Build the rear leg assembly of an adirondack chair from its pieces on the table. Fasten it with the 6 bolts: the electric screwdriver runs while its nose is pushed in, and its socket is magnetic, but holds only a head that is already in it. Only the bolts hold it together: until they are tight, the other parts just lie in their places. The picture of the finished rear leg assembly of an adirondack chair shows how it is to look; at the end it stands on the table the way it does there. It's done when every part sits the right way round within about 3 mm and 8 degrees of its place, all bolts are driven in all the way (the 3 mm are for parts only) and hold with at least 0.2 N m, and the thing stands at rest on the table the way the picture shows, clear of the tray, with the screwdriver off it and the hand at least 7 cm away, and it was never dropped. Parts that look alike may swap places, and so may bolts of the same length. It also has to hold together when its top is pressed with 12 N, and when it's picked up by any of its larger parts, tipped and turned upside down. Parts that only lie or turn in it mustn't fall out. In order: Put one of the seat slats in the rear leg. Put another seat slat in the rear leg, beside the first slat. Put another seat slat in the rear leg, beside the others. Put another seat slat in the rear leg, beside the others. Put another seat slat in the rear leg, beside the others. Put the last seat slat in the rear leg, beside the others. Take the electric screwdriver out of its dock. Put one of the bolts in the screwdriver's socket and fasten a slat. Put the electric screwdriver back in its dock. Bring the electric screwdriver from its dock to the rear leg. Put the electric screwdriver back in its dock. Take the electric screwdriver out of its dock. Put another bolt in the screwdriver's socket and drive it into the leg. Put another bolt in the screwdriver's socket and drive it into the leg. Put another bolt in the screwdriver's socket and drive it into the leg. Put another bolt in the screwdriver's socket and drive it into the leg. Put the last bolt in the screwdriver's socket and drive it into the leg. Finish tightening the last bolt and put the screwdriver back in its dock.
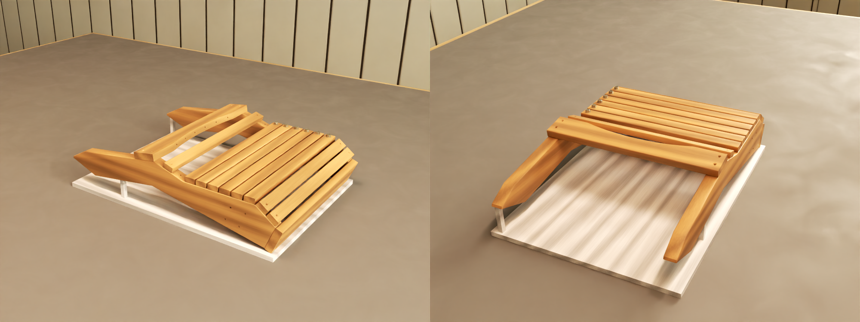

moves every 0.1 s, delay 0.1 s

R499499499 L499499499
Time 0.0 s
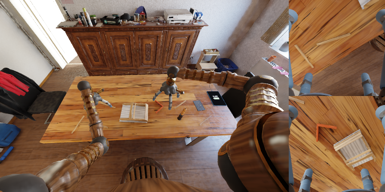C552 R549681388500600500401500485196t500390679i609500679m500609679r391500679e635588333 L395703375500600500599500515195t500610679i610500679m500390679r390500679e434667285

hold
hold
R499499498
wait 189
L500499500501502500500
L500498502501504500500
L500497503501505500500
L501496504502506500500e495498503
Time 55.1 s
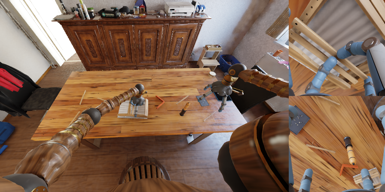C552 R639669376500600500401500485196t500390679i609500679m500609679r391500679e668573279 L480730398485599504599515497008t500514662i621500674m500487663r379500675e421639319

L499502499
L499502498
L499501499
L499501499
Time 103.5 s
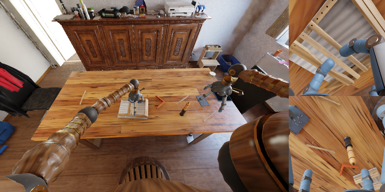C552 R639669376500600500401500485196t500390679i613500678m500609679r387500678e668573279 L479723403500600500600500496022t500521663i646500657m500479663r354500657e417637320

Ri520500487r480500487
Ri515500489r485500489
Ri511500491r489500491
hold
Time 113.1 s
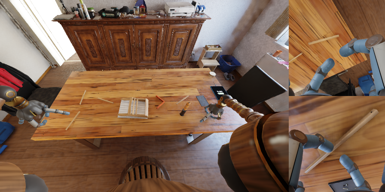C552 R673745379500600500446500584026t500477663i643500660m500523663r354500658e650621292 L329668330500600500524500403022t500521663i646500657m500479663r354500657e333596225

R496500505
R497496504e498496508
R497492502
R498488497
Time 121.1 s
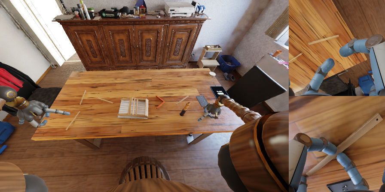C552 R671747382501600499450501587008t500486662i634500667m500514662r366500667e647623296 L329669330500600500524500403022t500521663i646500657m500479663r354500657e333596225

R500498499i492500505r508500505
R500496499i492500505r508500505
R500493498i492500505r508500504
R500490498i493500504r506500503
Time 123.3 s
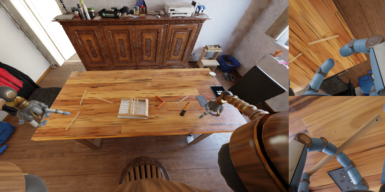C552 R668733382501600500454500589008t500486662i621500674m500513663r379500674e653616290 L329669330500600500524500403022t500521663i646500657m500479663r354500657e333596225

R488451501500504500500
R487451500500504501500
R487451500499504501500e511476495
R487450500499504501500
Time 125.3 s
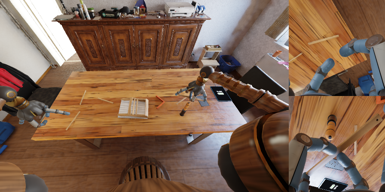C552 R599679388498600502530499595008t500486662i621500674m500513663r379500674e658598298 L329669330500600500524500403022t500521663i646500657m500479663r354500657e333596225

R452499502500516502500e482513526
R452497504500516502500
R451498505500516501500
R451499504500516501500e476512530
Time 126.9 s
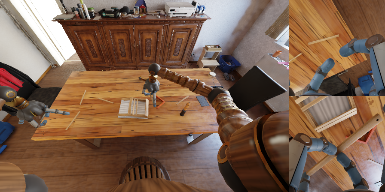C552 R509680396495600504597504524007t500486662i621500674m500513662r379500674e605618343 L329669329500600500524500403022t500521663i646500657m500479663r354500657e333596225

R469524502501510502500e470513506
R475532501501508501500
R480539501501507501500
R482544501501506502500e478519496
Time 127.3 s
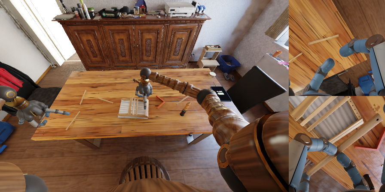C552 R497691397494600504599506511007t500486662i621500674m500513662r379500674e595623344 L330669329500600500524500403022t500521663i646500657m500479663r354500657e334596225

R483547501501506502500
R483546500501505501500e476517495
R485541499501505501500
R489534501501504501500
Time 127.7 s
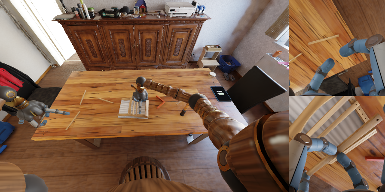C552 R489712397493600504600506502007t500486662i621500674m500513662r379500674e585631342 L329669329500600500524500403022t500521663i646500657m500479663r354500657e334596225

R493525501501503501500e485508498
R496516500501502501500
R499508500
hold
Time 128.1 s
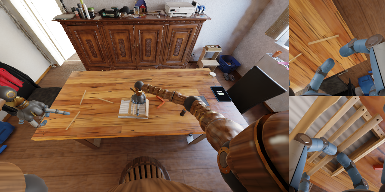C552 R485722398493600505600507497007t500486662i621500674m500513662r379500674e579636340 L330669329500600500524500403022t500521663i646500657m500479663r354500657e334596225

hold
hold
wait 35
Rm500496497
hold
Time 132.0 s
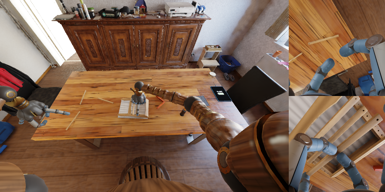C552 R485722398493600505600508497007t500486662i621500674m500513662r379500674e579636340 L330669330500600500524500403022t500521663i646500657m500479663r354500657e334596225

hold
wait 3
R501501499
R501504499
R501507500
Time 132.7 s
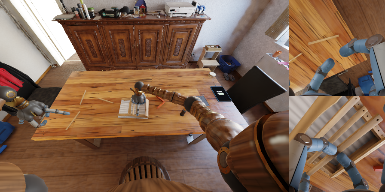C552 R485723398493600505600508497007t500486662i621500674m500513662r379500674e579636340 L330669330500600500524500403022t500521663i646500657m500479663r354500657e334596225

R501509500500501501500
R501509499
R501509499
R500507499
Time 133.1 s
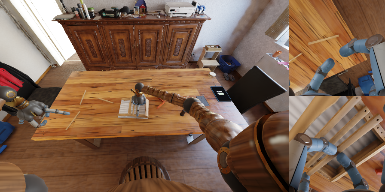C552 R485727398492600505600508497007t500486662i621500674m500513662r379500674e578638339 L330669329500600500524500403022t500521663i646500657m500479663r354500657e334596225

R500504499
R501501499
hold
hold
hold
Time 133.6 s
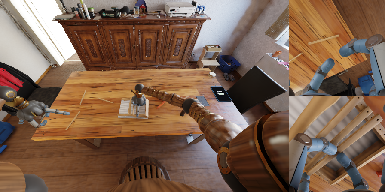C552 R485729398492600505600508497007t500486662i621500674m500513662r379500674e577638338 L330669330500600500524500403022t500521663i646500657m500479663r354500657e334596225

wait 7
R501500499
R501501499e497497504
R501502499
R502503500
R502504499
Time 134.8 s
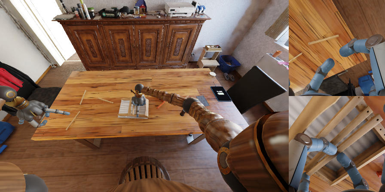C552 R485729398492600505600508497007t500486662i621500674m500513662r379500674e577638339 L330669330500600500524500403022t500521663i646500657m500479663r354500657e334596225

R502503499
hold
R501500499
R501500499
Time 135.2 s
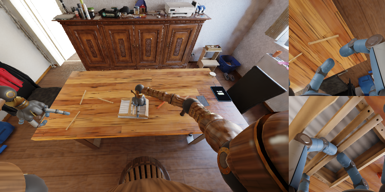C552 R486731398492600505600508497007t500486662i621500674m500513662r379500674e577638339 L330669330500600500524500403022t500521663i646500657m500479663r354500657e334596225

R501500499
hold
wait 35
Rt500502499m500497498
Rt500501500m500499500
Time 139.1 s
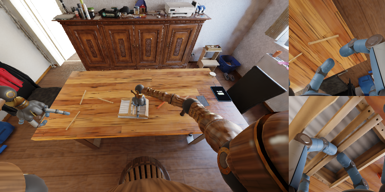C552 R486731398492600505600508497007t500486662i621500674m500513662r379500674e577639338 L330669330500600500524500403022t500521663i646500657m500479663r354500657e334596225

Rt500499500m500501500
Rt500498500m500502500
Rt500497500m500503500
Rt500497500i510500494m500504500r490500494
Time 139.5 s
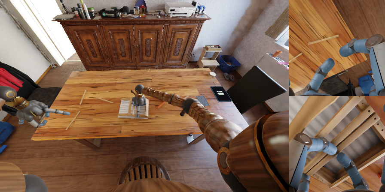C552 R486731398492600505600508497009t500485663i621500674m500514662r379500674e577639338 L330669330500600500524500403022t500521663i646500657m500479663r354500657e334596225

Ri516500490r485500491
Rt500498500i519500488r484500490
Ri513500491r487500491
Ri508500493r490500492
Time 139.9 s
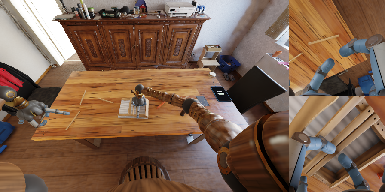C552 R486731398492600505600508497016t500482663i637500665m500517662r365500666e577639338 L330669330500600500524500403022t500521663i646500657m500479663r354500657e334596225

Ri504500496r493500494
R501496499
R501492500499500500500t500498500i503500497m500503500r498500498
R502487505498500497500
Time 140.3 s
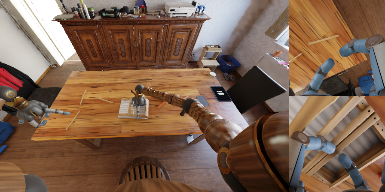C552 R486731398492600505600508497017t500482663i641500662m500518662r355500658e577638338 L330669330500600500524500403022t500521663i646500657m500479663r354500657e334596225

R502484509497500495500t500498500
R500484511497500495500i503500497r499500500
R499487510498500495500i503500497
R500492505
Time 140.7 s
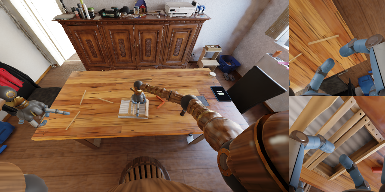C552 R486725402497600501600503496022t500479663i638500664m500520662r354500657e573634343 L330669330500600500524500403022t500521663i646500657m500479663r354500657e334596225

Ri505500496
R502499498500500500500i506500495
hold
Ri505500496
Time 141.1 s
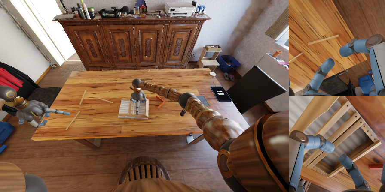C552 R486723403500600501600500496022t500479663i639500664m500521662r354500657e571632344 L330669329500600500524500403022t500521663i646500657m500479663r354500657e334596224

Ri505500496
Ri505500496
Ri504500496
R501499499
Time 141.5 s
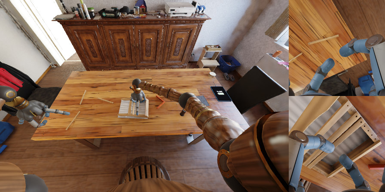C552 R486723403500600500600500496022t500479663i643500660m500521662r354500658e571632344 L330669329500600500524500403022t500521663i646500657m500479663r354500657e334596225

Ri503500497
Ri505500496
hold
Ri503500497
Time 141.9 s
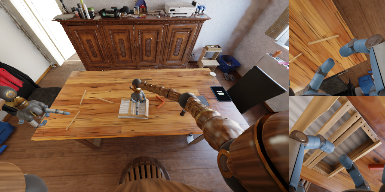C552 R486723403500600500600500496022t500479663i645500659m500521662r354500658e570632345 L330669329500600500524500403022t500521663i646500657m500479663r354500657e334596225

hold
hold
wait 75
R503497499500499500500
R507493499500498500500e504494503
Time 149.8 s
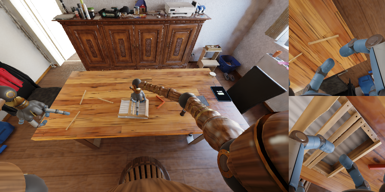C552 R486723403500600500600500497022t500479663i646500657m500521662r354500658e571632345 L330669329500600500524500403022t500521663i646500657m500479663r354500657e334596225

R514486498500496500500
R521479496500494500500
R527473494500492500500
R532469493499491500500e532489500
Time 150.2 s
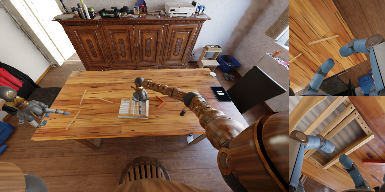C552 R493716402500600501600500504022t500479663i646500657m500521662r354500658e578630345 L330669329500600500524500403022t500521663i646500657m500479663r354500657e334596224

R537466493499489500500
R540464493499488500500
R543464493499487500500e538483497
R544465492499486499500
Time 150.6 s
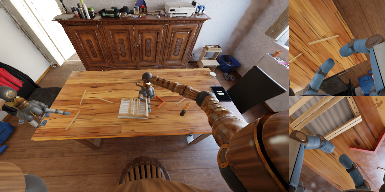C552 R508701399500600501598500521022t500479663i646500657m500521662r354500658e595626343 L330669329500600500524500403022t500521663i646500657m500479663r354500657e333596224

R546466492499486499500
R548466491498486500500e538479490
R550469491498486500500
R551472492499485499500
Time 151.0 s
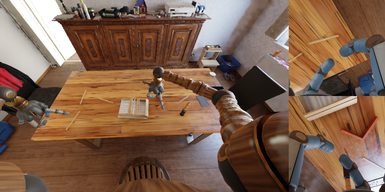C552 R528686396500600501591500542022t500479663i646500657m500521662r354500658e614618338 L329669329500600500524500403022t500521663i646500657m500479663r354500657e333596225

R552478491499484499500e537481483
R554483490499484500500
R556488489499484500500e536483474
R557492488499483499500
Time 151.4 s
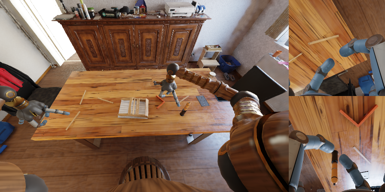C552 R551677392500600501578500563022t500479663i646500657m500521662r354500658e632610329 L329669330500600500524500403022t500521663i646500657m500479663r354500657e333596225

R558494489499483499500
R557495489499483500500e530485470
R556494490499483500500
R555495489499483500500
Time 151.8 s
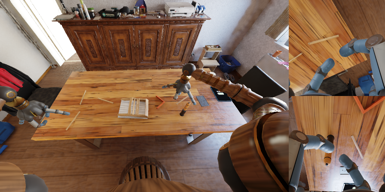C552 R576675388500600501558499581022t500479663i646500657m500521662r354500658e647604314 L329669330500600500524500403022t500521663i646500657m500479663r354500657e333596225

R555495489500483500500e523484469
R555495488500483499500
R556494488500483499500
R556493489500483500500e517484470
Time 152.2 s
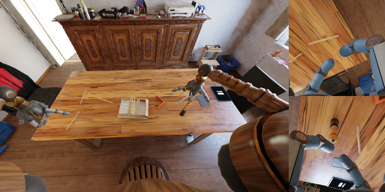C552 R600673383500600500534500594022t500479663i646500657m500521662r354500658e658597299 L329669330500600500524500403022t500521663i646500657m500479663r354500657e333596225

R556492490500483500500
R555493490500483499500
R550494491499485499500e509486479
R545494492499487500500
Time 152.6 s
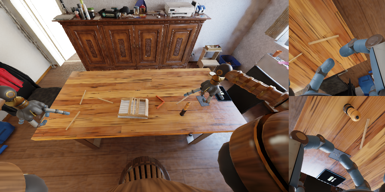C552 R624670379500600500508500600022t500479663i646500657m500521662r354500658e665591285 L329668330500600500524500403022t500521663i646500657m500479663r354500657e333596225

R535496493500490500500
R523498495500493499500
R512499497500496499500
R504499498
